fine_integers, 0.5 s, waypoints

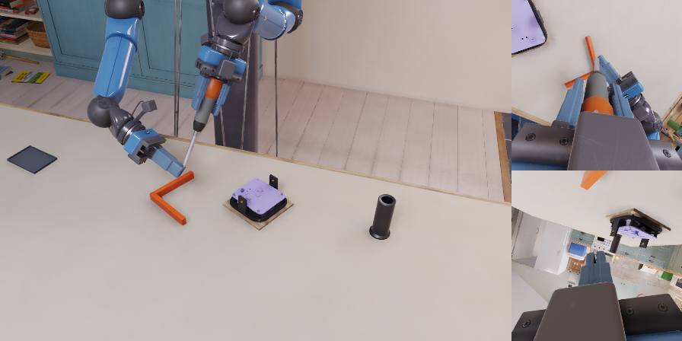R 529 97 120, 17 89 -43, -89 -4 -45, 2. L 459 148 258, 45 -23 -86, 51 -73 46, 37. Base. Camera 1296 536 807, -74 -24 -62, -31 95 0
52915,9746,12019,-16698,11937,5395,185,45852,14801,25796,25607,8881,5059,3672,0,0,0

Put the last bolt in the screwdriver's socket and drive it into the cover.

52861,9790,12142,-16680,11904,5428,282,45898,14733,25768,25183,9761,4879,2687,-2,-5,-2
